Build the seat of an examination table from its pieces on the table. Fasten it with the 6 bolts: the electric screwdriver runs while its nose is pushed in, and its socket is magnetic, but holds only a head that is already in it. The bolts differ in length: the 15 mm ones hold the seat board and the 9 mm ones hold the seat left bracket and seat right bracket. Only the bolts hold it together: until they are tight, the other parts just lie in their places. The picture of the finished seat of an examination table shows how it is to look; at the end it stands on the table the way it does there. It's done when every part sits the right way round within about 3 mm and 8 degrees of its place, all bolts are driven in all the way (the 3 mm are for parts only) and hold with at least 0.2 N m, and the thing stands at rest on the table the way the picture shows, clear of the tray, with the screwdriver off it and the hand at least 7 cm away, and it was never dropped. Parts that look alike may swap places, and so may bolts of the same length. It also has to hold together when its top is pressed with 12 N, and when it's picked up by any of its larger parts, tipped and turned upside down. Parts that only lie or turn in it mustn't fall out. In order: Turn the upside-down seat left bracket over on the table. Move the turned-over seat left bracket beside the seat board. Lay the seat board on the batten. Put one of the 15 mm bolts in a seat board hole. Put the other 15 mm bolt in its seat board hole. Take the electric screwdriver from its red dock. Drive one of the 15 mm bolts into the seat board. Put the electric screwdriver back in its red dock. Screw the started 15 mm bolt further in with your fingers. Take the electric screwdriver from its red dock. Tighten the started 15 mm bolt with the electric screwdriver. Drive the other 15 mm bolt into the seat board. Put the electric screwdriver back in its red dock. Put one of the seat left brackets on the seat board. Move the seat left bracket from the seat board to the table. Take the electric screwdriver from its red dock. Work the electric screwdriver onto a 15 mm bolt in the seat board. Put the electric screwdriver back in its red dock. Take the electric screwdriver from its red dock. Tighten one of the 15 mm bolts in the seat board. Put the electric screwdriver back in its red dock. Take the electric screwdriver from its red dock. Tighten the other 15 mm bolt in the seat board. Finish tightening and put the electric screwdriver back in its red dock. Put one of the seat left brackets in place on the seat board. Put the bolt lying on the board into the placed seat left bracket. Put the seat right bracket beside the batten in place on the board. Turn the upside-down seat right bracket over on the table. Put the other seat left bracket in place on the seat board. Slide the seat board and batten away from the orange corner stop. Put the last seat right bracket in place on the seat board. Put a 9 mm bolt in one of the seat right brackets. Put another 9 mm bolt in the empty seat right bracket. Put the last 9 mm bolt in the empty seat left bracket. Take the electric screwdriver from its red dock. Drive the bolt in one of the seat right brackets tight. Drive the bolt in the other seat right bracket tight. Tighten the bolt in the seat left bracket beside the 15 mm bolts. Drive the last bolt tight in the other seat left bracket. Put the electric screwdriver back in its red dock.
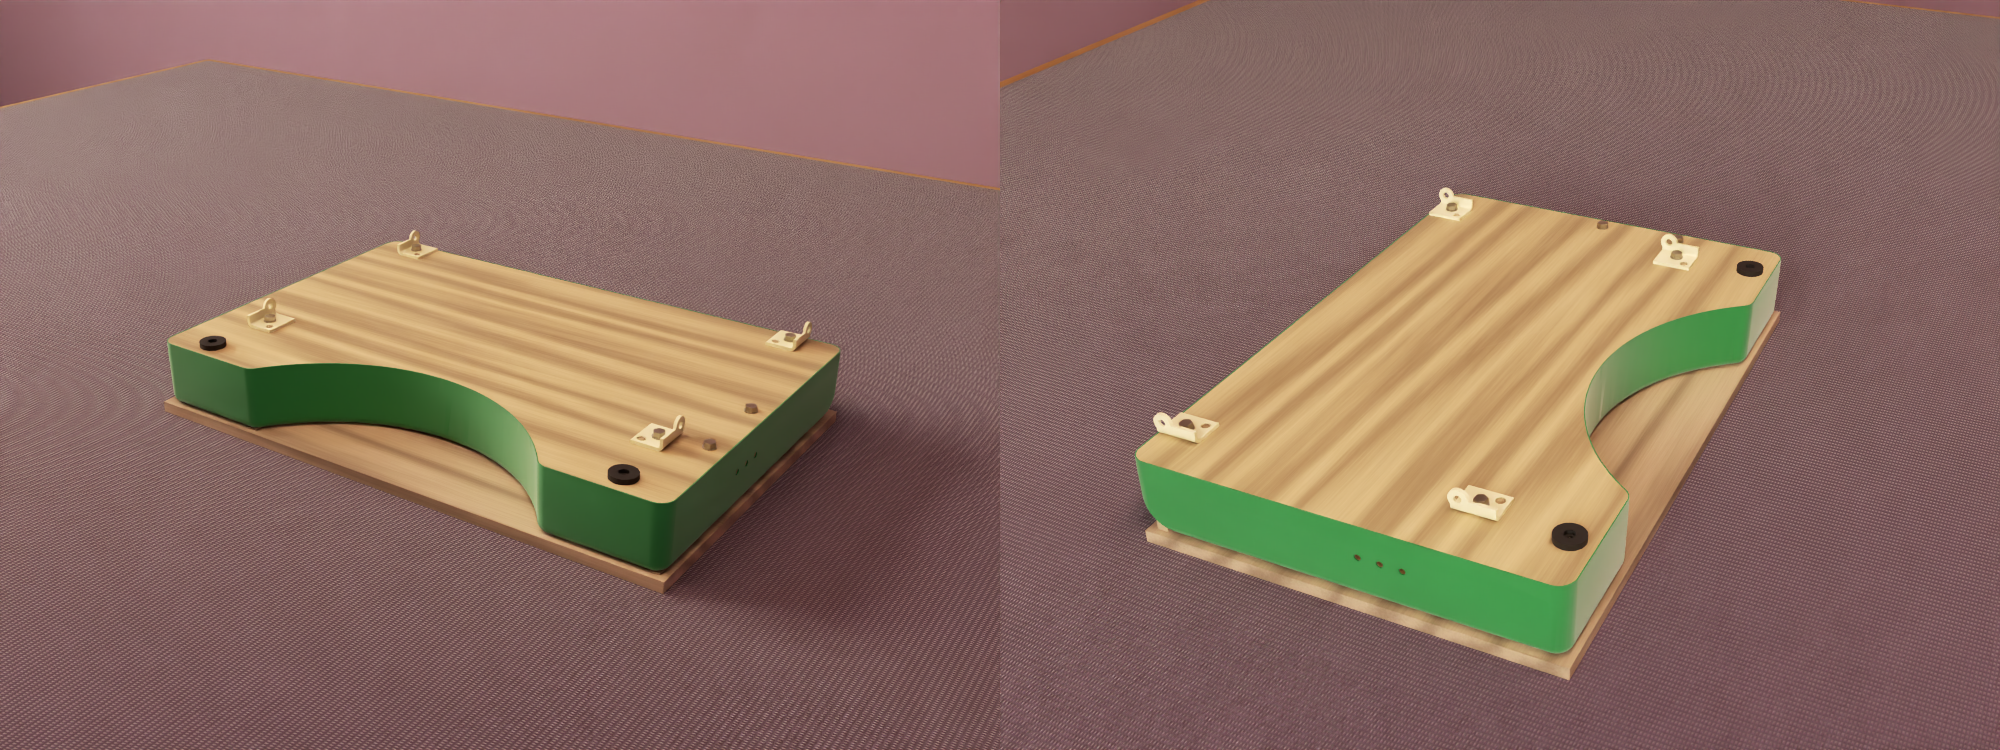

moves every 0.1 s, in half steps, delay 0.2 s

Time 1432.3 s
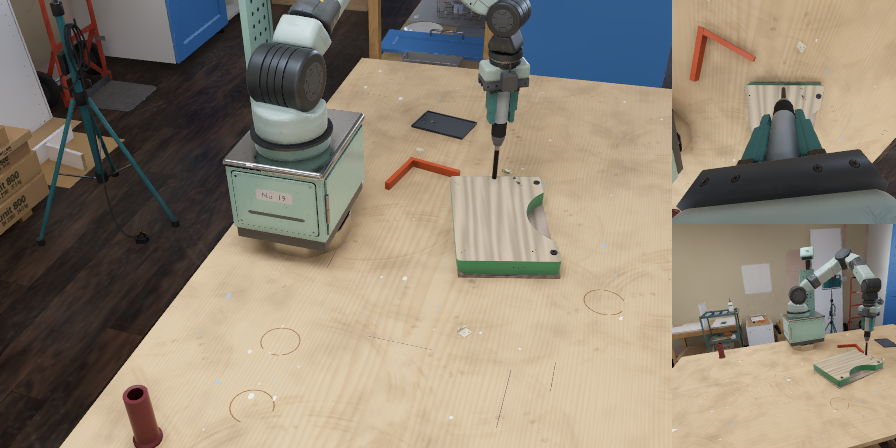C536 R577699615500600499599500511032e511603644

hold
hold
R501500497500500500500
hold
hold
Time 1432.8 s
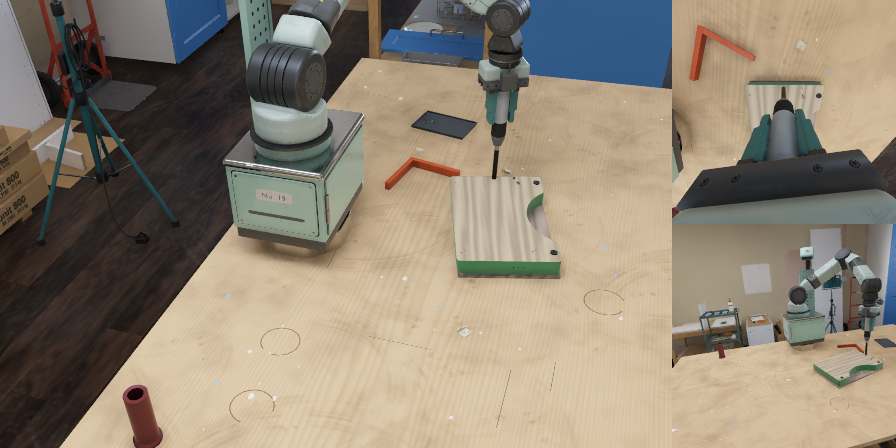C536 R577699615500600499599500511032e510603644

hold
R500498500
hold
R500500500
R500506500
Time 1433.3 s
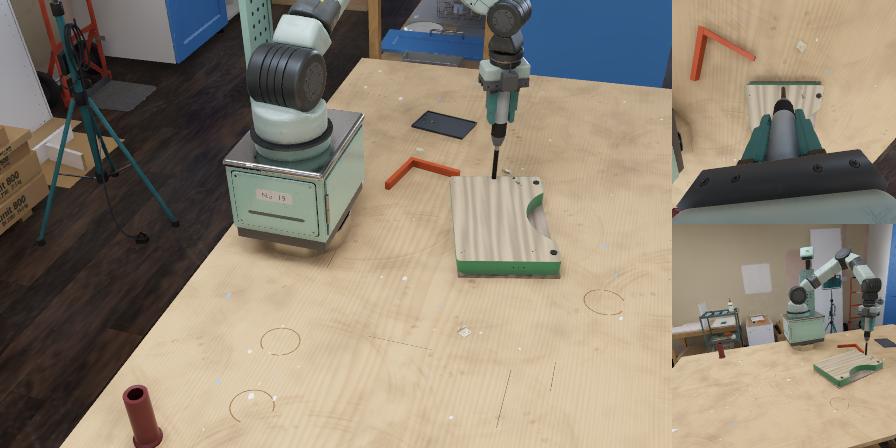C536 R577699615500600499599500511032e511603644

R500506500
R500506500
hold
hold
R500506500
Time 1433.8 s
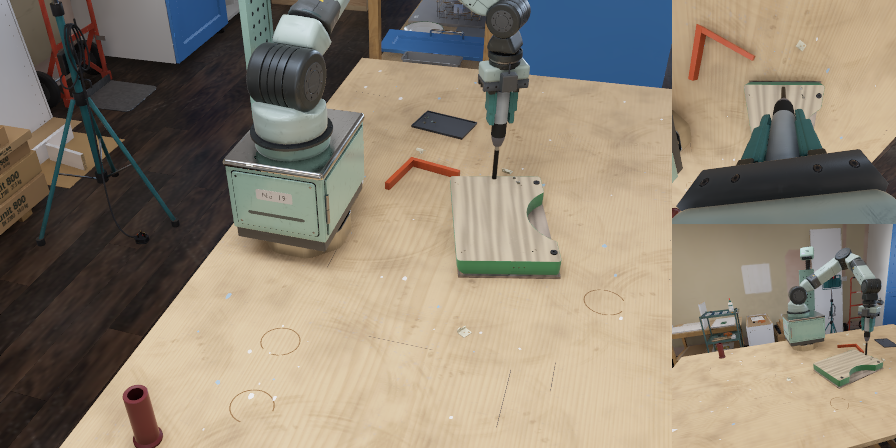C536 R577700615500600499599500511031e511603644

R500504500
R501506502
R501504502
hold
R500502500
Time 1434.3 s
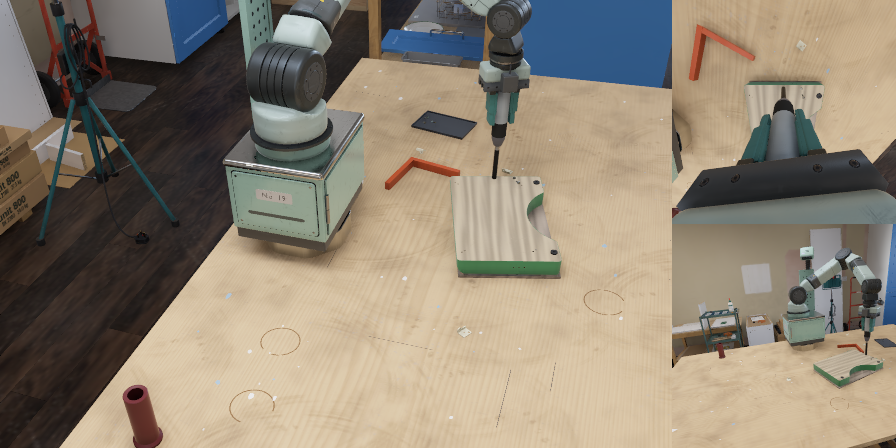C536 R577700615500600499599500511031e511603644

hold
R499504498
hold
R500502500
hold
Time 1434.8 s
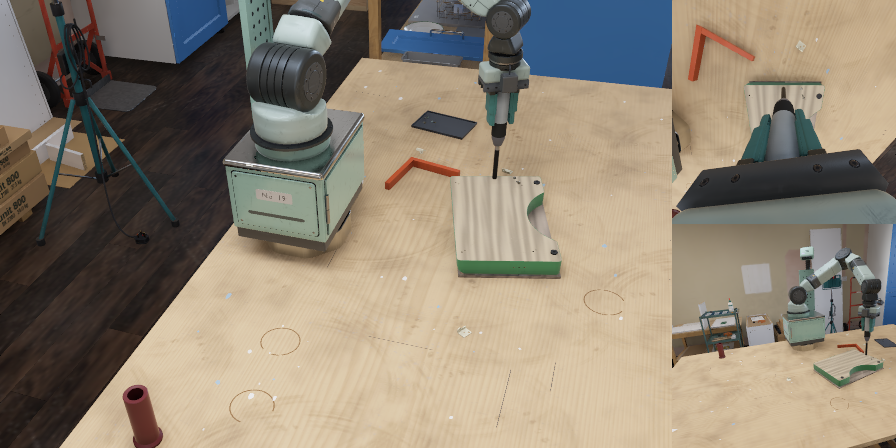C536 R577700615500600498599500512031e511604644

hold
hold
hold
hold
hold
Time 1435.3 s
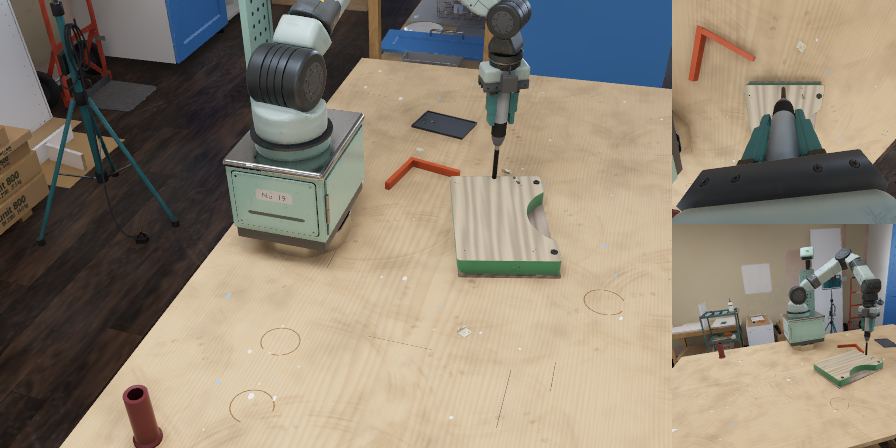C536 R577700615500600499599500511031e511603644

hold
hold
hold
hold
hold
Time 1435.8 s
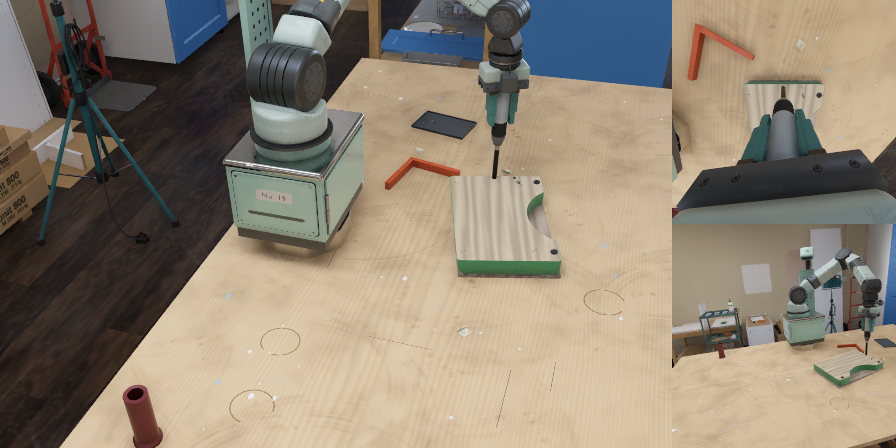C536 R577700615500600498599500511032e511604644

hold
R500502500
hold
R500500500
hold
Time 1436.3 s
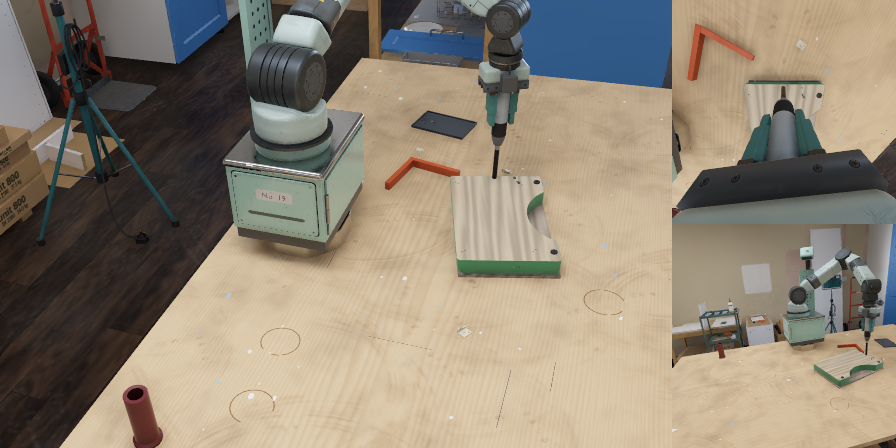C536 R577701615500600499599500512031e511603644

hold
hold
hold
hold
hold
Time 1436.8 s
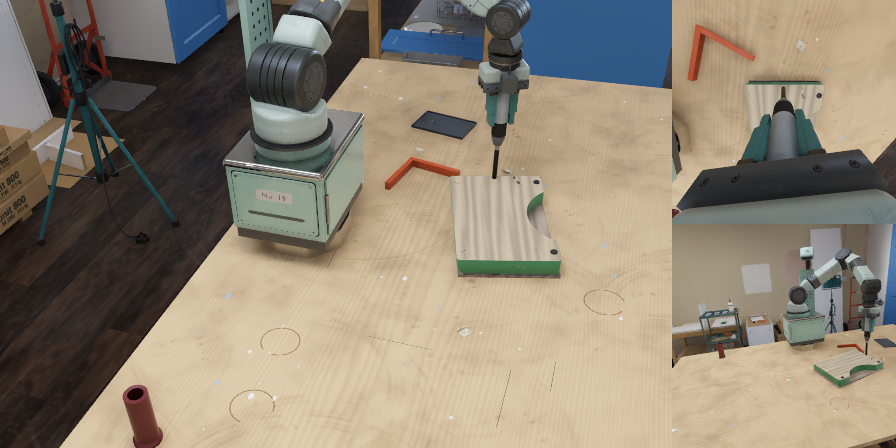C536 R577701615501600498599500512031e511603644

hold
hold
hold
hold
hold
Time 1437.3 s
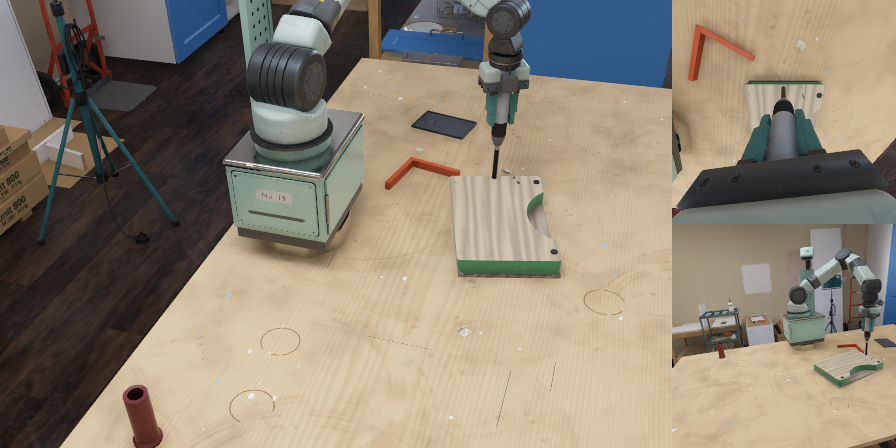C536 R577701615500600498599500512031e511604644

hold
hold
hold
hold
hold
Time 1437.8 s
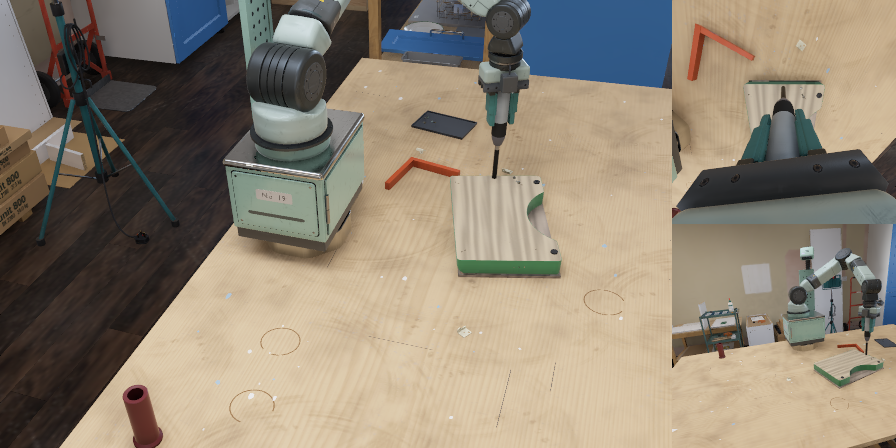C536 R577701615501600498599500512031e511604644

hold
hold
hold
hold
hold
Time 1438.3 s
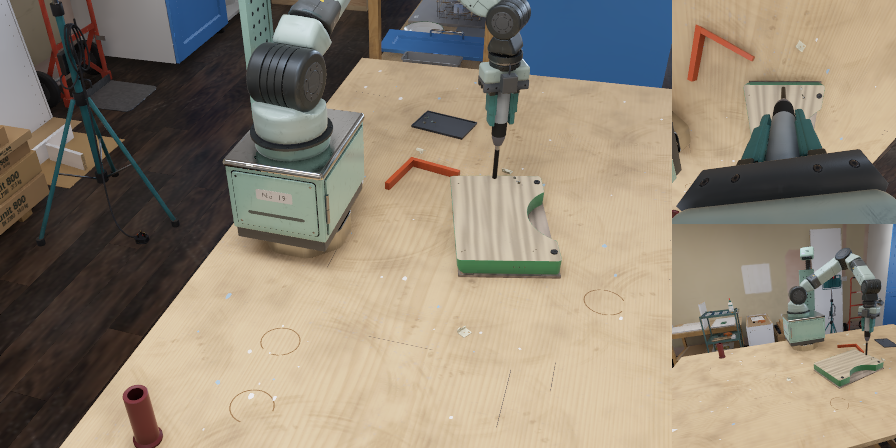C536 R577701615500600499599500511031e511603644

hold
hold
hold
hold
hold
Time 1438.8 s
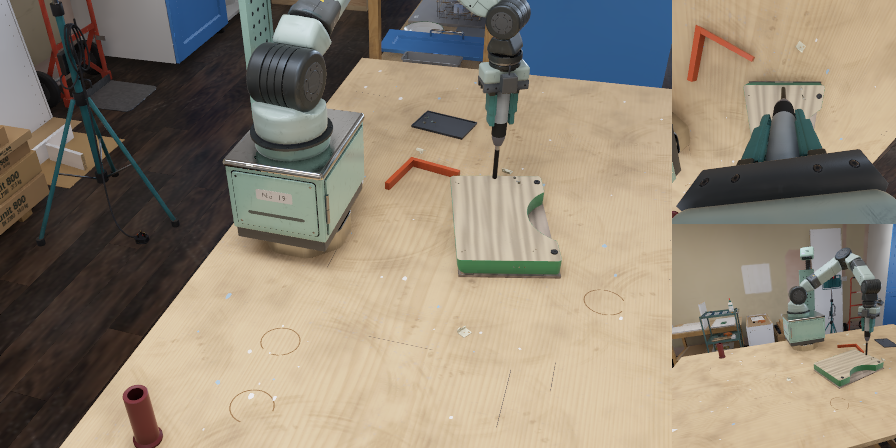C536 R577701615501600499599499511032e511603644

hold
hold
hold
hold
hold
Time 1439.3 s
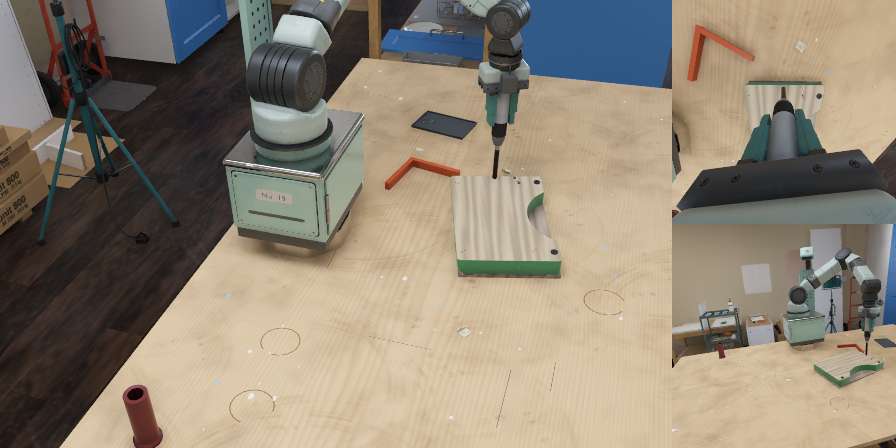C536 R577701615501600499599499511032e511603644

hold
hold
hold
hold
hold
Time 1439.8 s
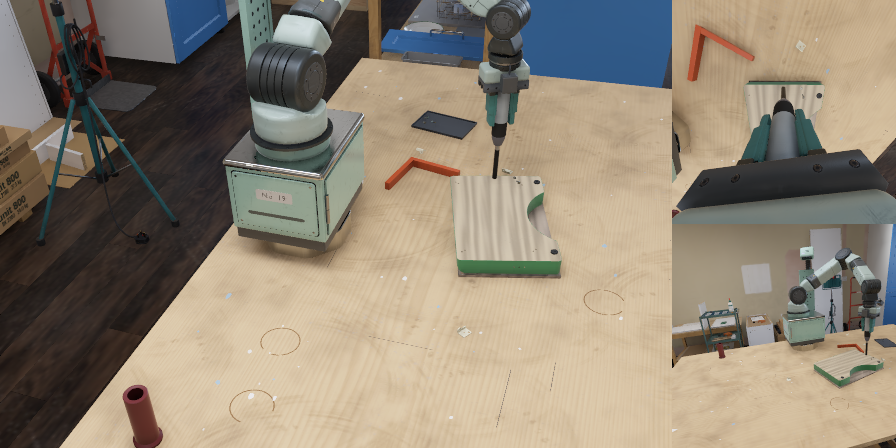C536 R577701615501600498599499511031e511603644

hold
hold
hold
R498500501500500500500
hold
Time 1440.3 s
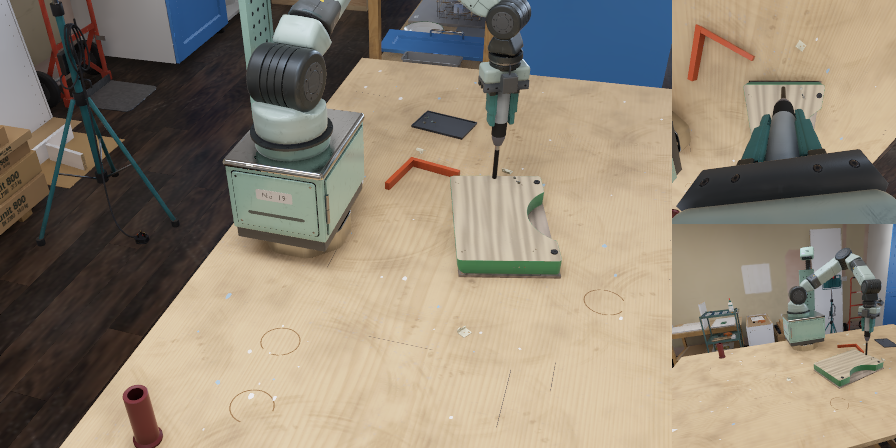C536 R577701615501600499599500512031e511603644

hold
hold
hold
hold
hold
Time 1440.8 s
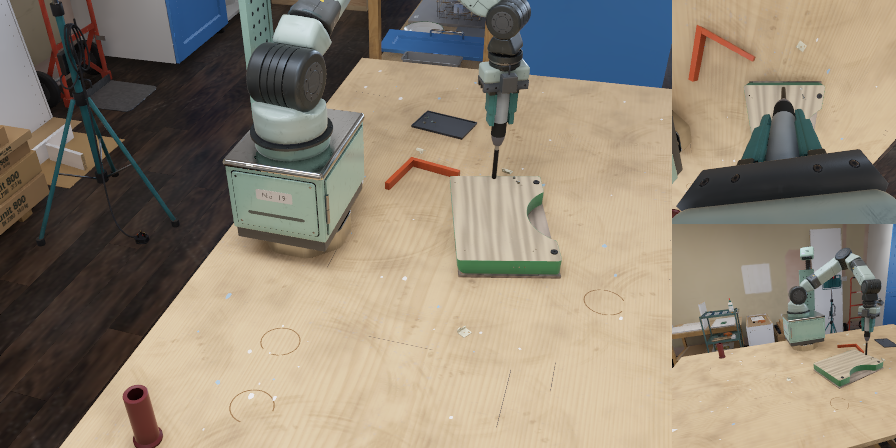C536 R577701615500600499599500512031e511603644

hold
hold
R500500500
hold
hold
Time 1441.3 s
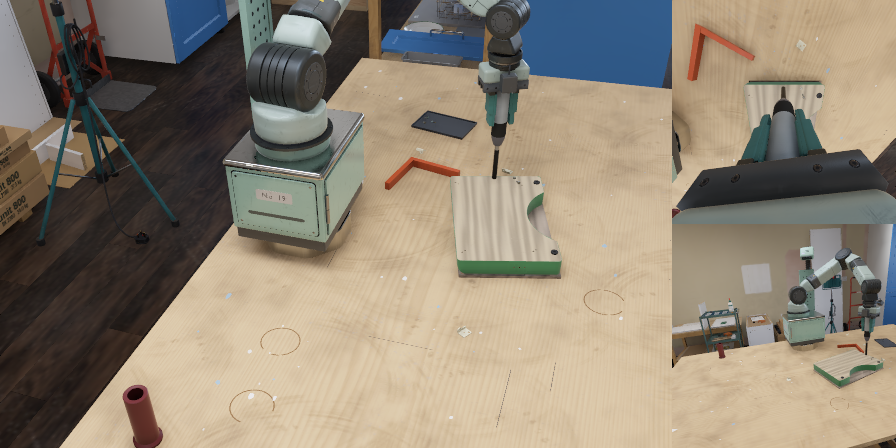C536 R577701615501600499599499512031e511603644

hold
hold
R501502502
R499504503
R499504504
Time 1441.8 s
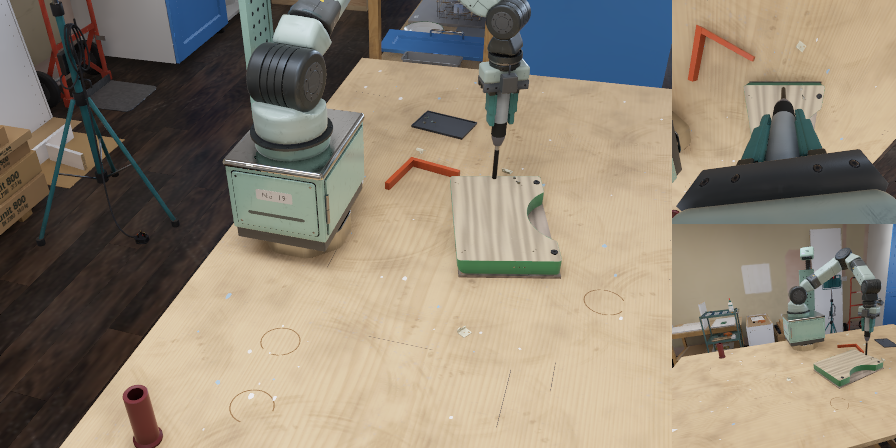C536 R577701615501600498599500511031e511603644

R499504504e500508506
R500506506
R499506504
R499508503
R499506503
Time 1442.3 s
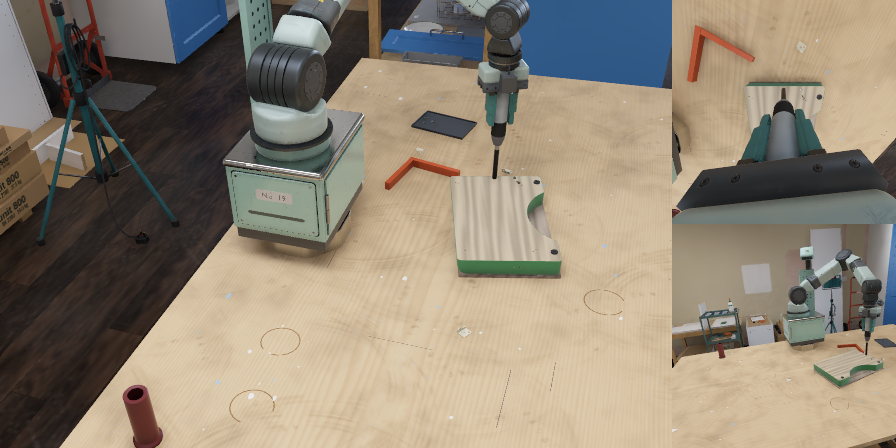C536 R577701616500600498599500511032e510605645

hold
hold
hold
hold
hold
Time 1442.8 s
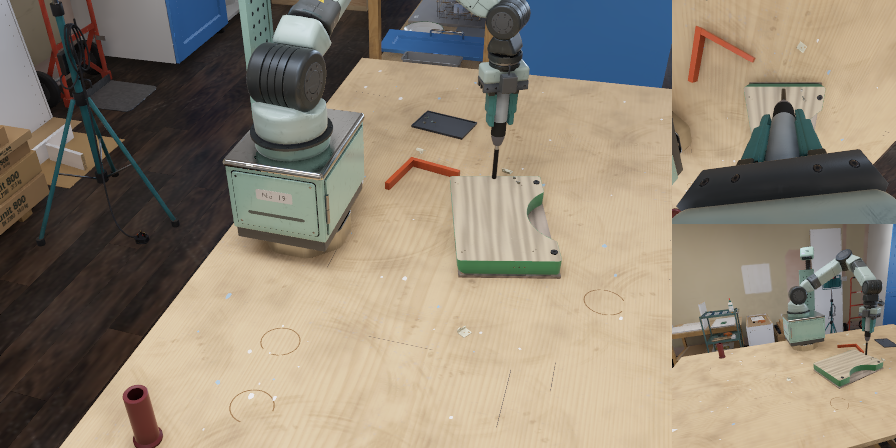C536 R577701616500600498599500511031e510605646

R498504501
hold
hold
hold
hold
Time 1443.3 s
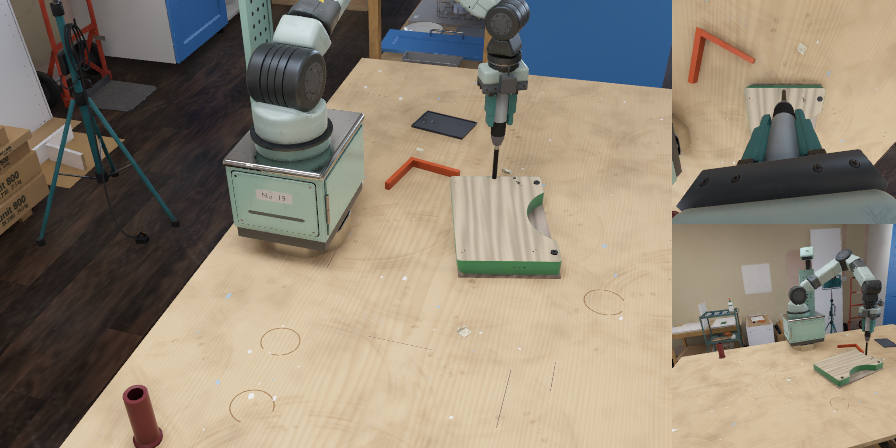C536 R577702616501600499599500512031e511605645

R500502500
hold
hold
hold
R500504500
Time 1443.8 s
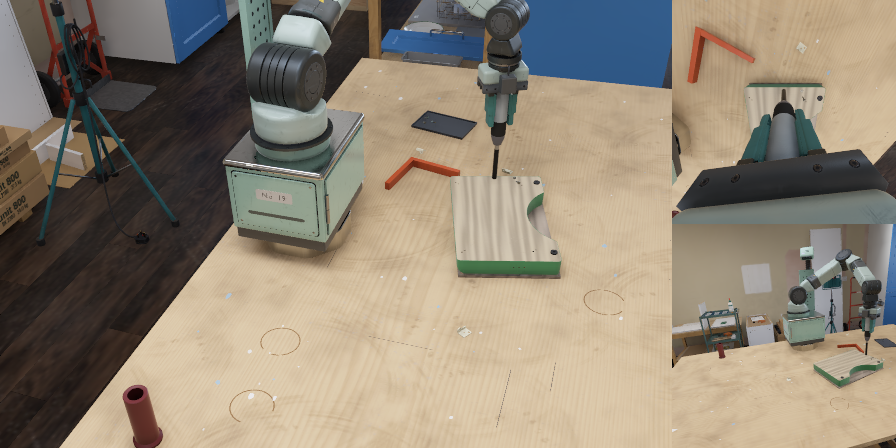C536 R577702616500600498599500511031e510605645

R500500500
R500502500
hold
R500500500
hold
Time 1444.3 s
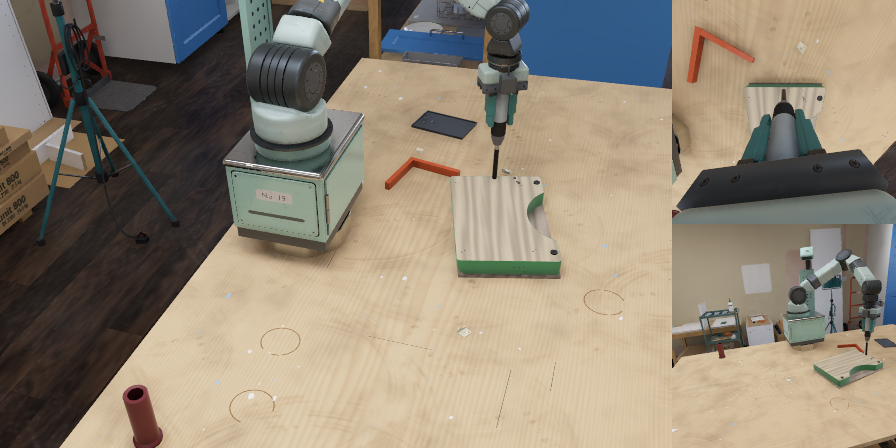C536 R577702616501600499599500512032e510605645

hold
R500502500
R500500500
hold
hold
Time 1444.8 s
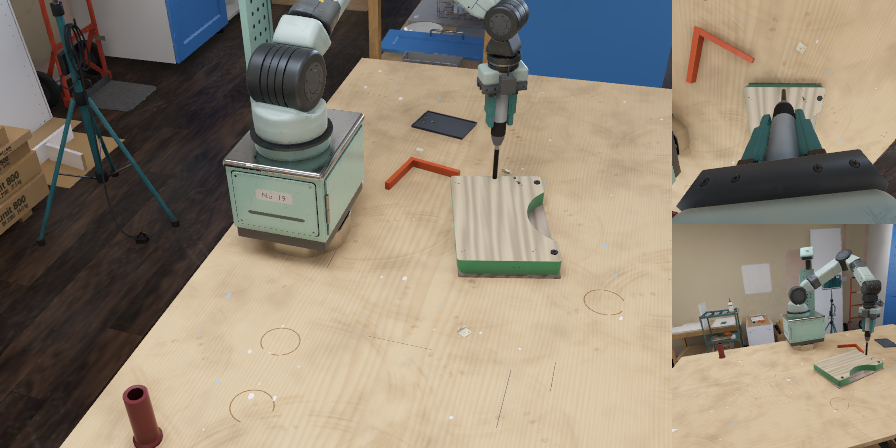C536 R577702616501600499599500512031e511605645

hold
hold
R500502500
R500500500
hold
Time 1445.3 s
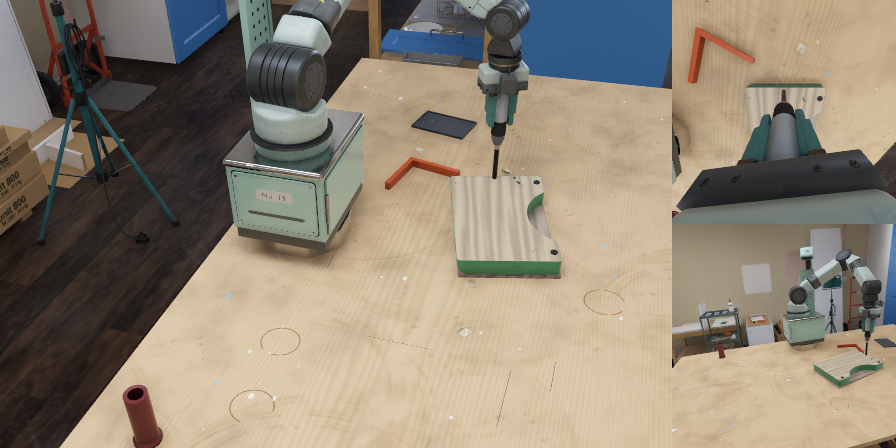C536 R577702616500600499599500511031e511605645

hold
hold
hold
R500500500
hold
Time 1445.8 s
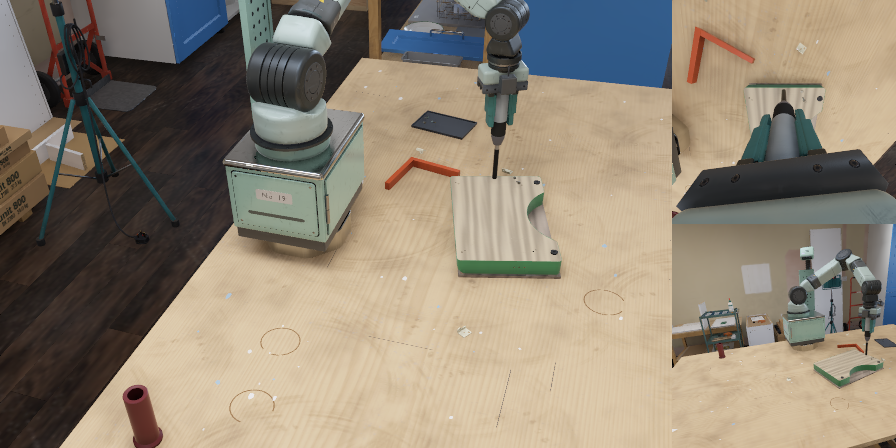C536 R577702616500600499599500511032e511605645

hold
hold
hold
R500502500
R500500500
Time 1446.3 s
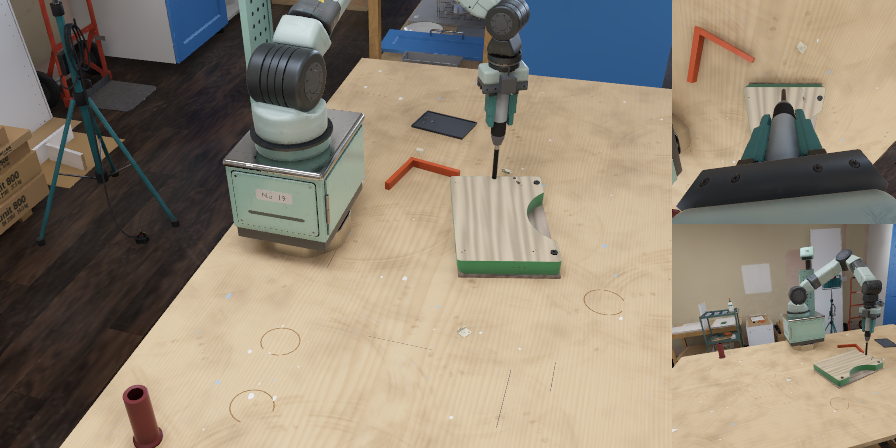C536 R577702616500600498599500512032e510605645

hold
hold
hold
hold
hold
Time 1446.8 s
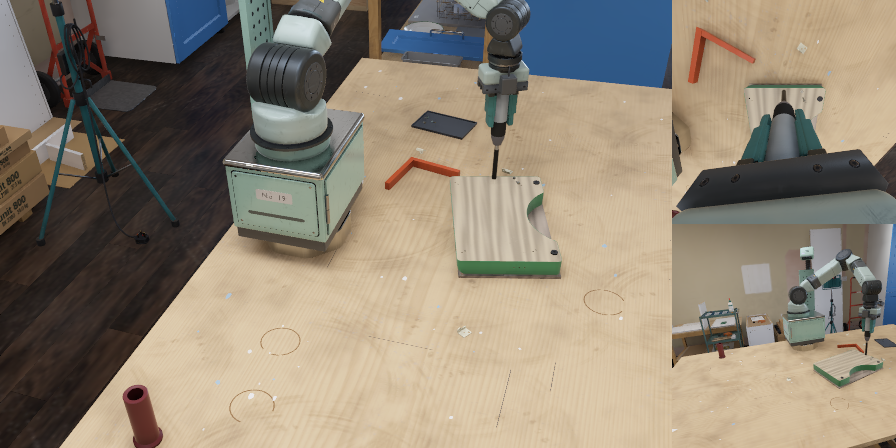C536 R577702616500600499599500512031e511605645

hold
hold
hold
hold
hold
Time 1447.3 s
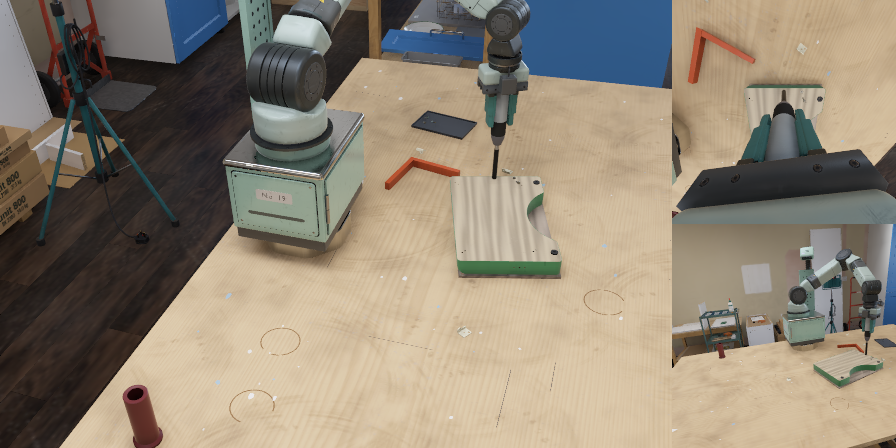C536 R577702616500600500599500512031e511604645

hold
hold
hold
hold
hold
